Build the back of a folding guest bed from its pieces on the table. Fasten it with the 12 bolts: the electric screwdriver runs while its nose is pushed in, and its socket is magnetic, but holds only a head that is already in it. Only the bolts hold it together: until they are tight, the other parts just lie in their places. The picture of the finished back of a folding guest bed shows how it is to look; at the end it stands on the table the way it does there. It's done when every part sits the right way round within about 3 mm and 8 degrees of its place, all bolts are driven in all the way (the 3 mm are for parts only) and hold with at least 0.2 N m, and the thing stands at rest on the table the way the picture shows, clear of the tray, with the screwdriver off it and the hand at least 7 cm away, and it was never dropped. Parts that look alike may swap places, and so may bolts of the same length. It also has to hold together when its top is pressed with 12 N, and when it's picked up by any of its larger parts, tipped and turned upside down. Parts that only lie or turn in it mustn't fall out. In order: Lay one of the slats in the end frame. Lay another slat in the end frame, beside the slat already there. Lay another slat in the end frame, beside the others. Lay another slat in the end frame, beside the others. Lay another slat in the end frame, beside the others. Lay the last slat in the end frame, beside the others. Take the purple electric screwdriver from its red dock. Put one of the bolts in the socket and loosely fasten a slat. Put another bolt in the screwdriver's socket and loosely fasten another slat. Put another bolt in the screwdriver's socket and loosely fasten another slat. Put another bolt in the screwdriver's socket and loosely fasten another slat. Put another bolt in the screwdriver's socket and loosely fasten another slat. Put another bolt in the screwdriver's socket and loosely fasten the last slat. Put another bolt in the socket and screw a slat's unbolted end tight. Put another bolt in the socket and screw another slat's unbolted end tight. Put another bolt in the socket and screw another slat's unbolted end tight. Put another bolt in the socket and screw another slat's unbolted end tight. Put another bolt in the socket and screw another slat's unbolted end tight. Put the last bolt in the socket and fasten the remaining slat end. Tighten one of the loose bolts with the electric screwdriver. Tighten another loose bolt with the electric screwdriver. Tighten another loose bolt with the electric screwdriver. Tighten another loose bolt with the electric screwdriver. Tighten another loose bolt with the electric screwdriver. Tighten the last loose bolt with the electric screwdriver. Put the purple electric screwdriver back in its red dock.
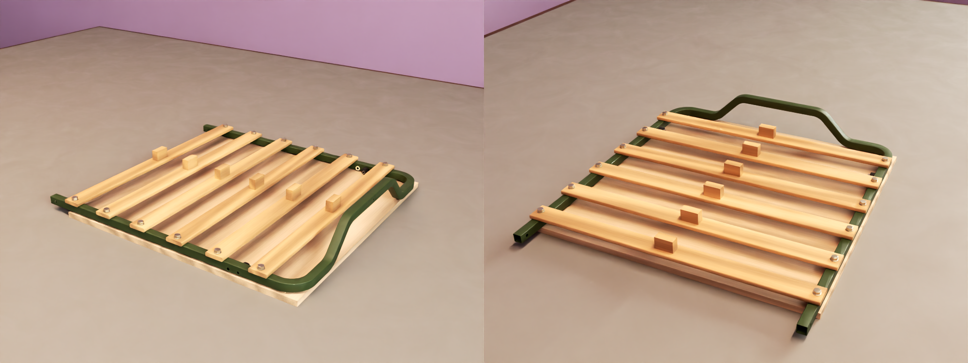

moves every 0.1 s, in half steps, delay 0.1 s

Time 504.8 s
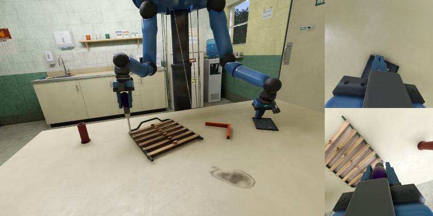C519 R448561433498598481400499502039e477521517 L634600459506591542599499487002e603518503

R499498496
hold
hold
R501500502
R500500503
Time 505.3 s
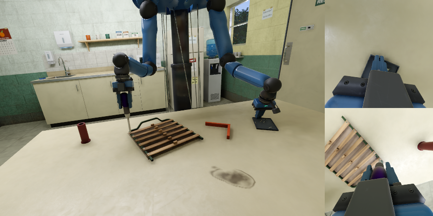C519 R448560432499598481400499502039e476521517 L634600459506591542599499487002e603518503

hold
R500500500
hold
hold
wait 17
R500502500 L500488500
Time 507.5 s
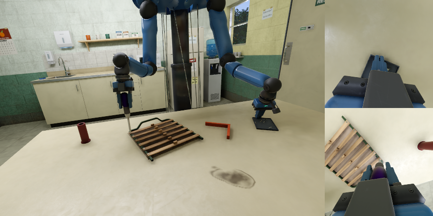C519 R448561433499598481400499502039e477521517 L634600459506591542599499487002e603518503

R501504502 L496470498498504501500
R501508502 L481466490497512505500
R500508500 L463474484494522508500
R500508500 L452480480492530509500
R500508500 L447482476492532512500
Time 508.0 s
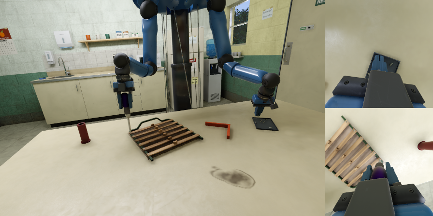C519 R449561433498598481400498502039e477521517 L630594457507592538597502478002e600519507

R500508500 L446482475492532512500
R500508500 L447482476490534513500
L447482479490534513500
L448484481492532512500
L448486478492532512500
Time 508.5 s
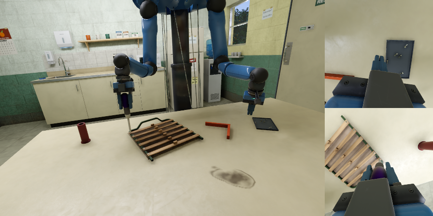C519 R449561433498598481400498502039e477521517 L615589450507596527585508447002e596521511

L448488478490532513500
L449490479490532513500
L449492479490532510500
L448494478490532510500
L448498478490532513500
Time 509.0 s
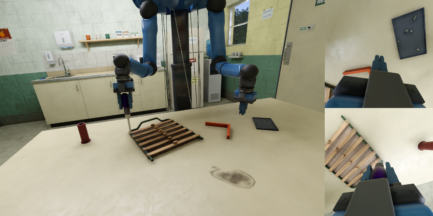C519 R449561433498598481400498502039e477521518 L601586444504599516563510423002e593521513

L448500478490532513500
L447502476490532513500
L445502478490532513500
L445502478490532510500
R500504500 L447504479490532510500
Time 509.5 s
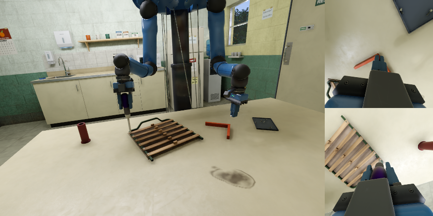C519 R449562433498598481400498502039e477521518 L587586438496600507535508407002e591521513

R499502498 L448506481490532513500
R499498498 L451508481492530512500
R500496500 L455508483492528509500
R500498500 L463504486492522509500
L474500490495516507500
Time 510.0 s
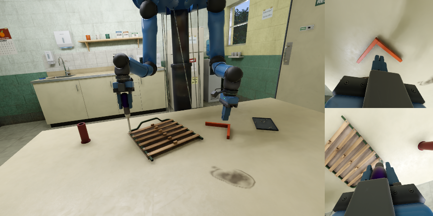C519 R448561433498598481400499502039e477521517 L573587432488599501506502400002e589521510

L486500496497508503500
L497500500498502501500
L501500502
hold
hold
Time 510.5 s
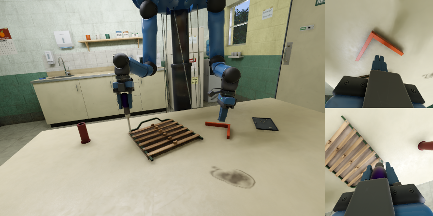C519 R448561433498598481400499502039e477521517 L569588431485599499498499400002e588520509

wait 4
R502500499
R506500501499500506500
R513500503498500510500
R518502503497500515500
R524504504497500521500
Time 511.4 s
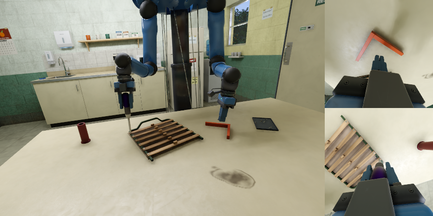C519 R450561433495598481400495502039e478522519 L569588431485599499498499400002e588520509

R527506504496500524500
R529506504498500525500
R534508503497500528500
R534510503497498528500
R531512503498498525500
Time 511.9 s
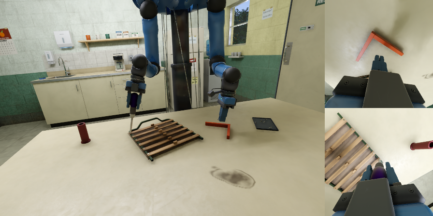C519 R458562434472593477404472503039e483523526 L569588431485599499498499400002e588520509

R525510502498500523500
R515506503
R506500501500500503500
R503496500
R503492500
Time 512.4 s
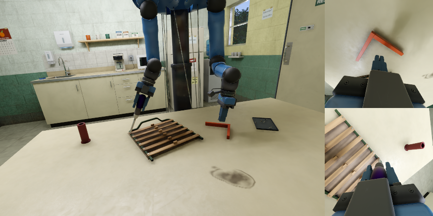C519 R463564435457587476410456503039e484523529 L569588431485599499498499400002e588520509

R506486501
R508480501
R509478498
R507480496
R505488496
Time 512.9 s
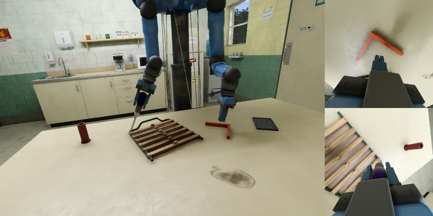C519 R465561435457587476410457503039e484523528 L569588431485599499498499400002e588520509

hold
hold
hold
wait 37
R513496500501498494500
R527492498500494487500
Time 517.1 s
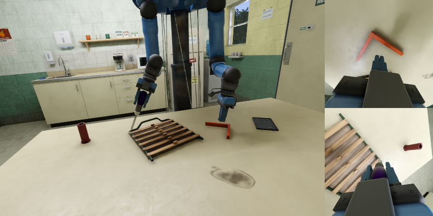C519 R465559434457587476410457503039e484523527 L569588431485599499498499400002e588520509

R545488494499490480500
R556486493497486474500
R563482492497484471500
R569480492497484468500
R570480491499484467500
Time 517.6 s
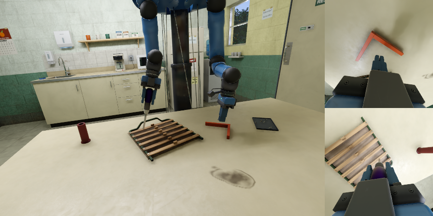C519 R478557433478593472403475494039e484523527 L569588431485599499498499400002e588520509

R570482494499484467500
R570484494497484468500
R569488495496484467500
R569492495498484466500
R569494495499486467500
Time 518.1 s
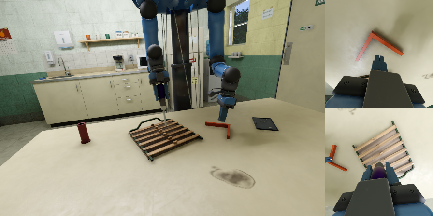C519 R497553431512594469402505479039e484523525 L569588431485599499498499400002e588520509

R569496495497486468500
R569500495496484467500
R569502495496484467500
R567504494497484468500
R566506495499484467500
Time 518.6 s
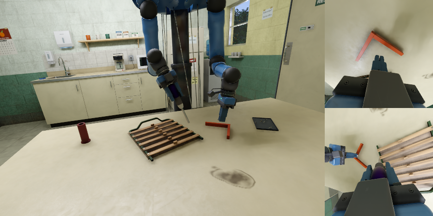C519 R516553430544585472412534465039e484523524 L569588431485599499498499400002e588520509

R564506496499484467500
R560506497497486468500
R553504498496488473500
R540502498498490478500
R527500498499492486500
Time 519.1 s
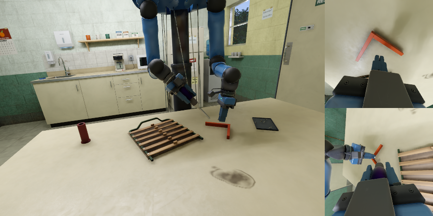C519 R533555429570568479431556454039e485522521 L569588431485599499498499400002e588520509

R514498501
R504498502500500497500
hold
hold
hold
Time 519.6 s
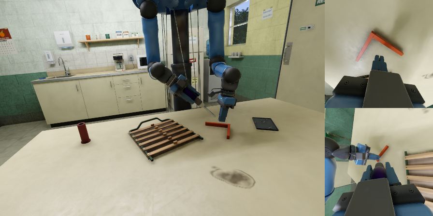C519 R537555429575563481437560451039e485522520 L569588431485599499498499400002e588520509

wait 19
L497494500
L492488499
L490488500
L490490500
L491490502
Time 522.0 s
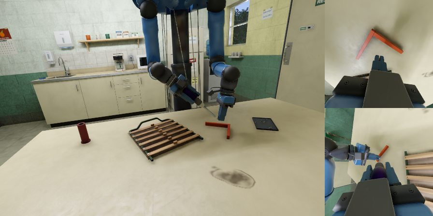C519 R537555429575564481437560451039e485522520 L568586430485599499498499400002e588520509

L493492501
L496492501
L496494501
L496496501
L498496501
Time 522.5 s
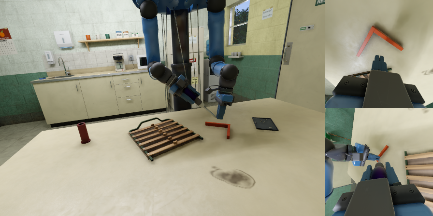C519 R537555429575564481437560451039e485522520 L566584430485599499498499400002e588520509

L498496501
L498498501
L498498501
L498498504
L500496503
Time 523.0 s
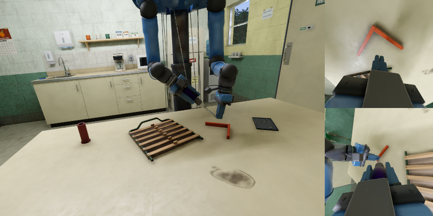C519 R537555429575563481437560451039e485522520 L566583431485599499498499400002e588520509

L503496500
L502498499
L500500497
L500500500
hold
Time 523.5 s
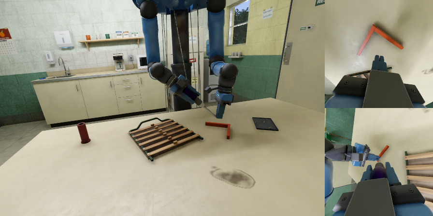C519 R537555429575563481437561451039e485522520 L565583430485599499498499400002e588520509

L501498504
L501496502
hold
L499498498
R500500500508510501500
